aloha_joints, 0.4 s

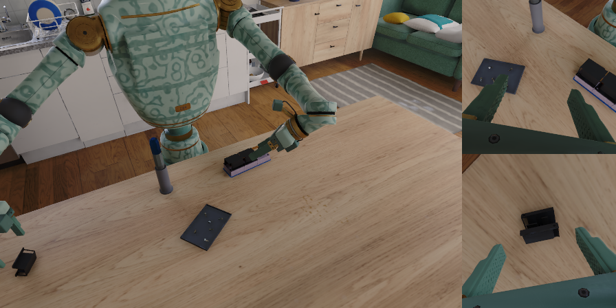R joints 33 58 -18 62 93 -106 -47, 433 -598 858, 1 1 -100, -91 42 0, 87. L joints 66 16 -44 47 144 -134 -69, 522 106 966, -45 -63 -64, -64 72 -26, 75. Torso joints 356. Base. Camera 1122 -249 1517, -71 32 -63, 44 90 -5
[1.156, 0.276, -0.775, 0.828, 2.506, -2.332, -1.205, 0.68, 0.572, 1.013, -0.307, 1.084, 1.623, -1.842, -0.816, 0.79, 0.356, 0.000, 0.000, 0.000]

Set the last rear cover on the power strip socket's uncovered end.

[1.156, 0.275, -0.775, 0.826, 2.506, -2.333, -1.206, 0.68, 0.569, 0.979, -0.317, 1.040, 1.566, -1.785, -0.862, 0.65, 0.356, 0.000, 0.000, 0.000]
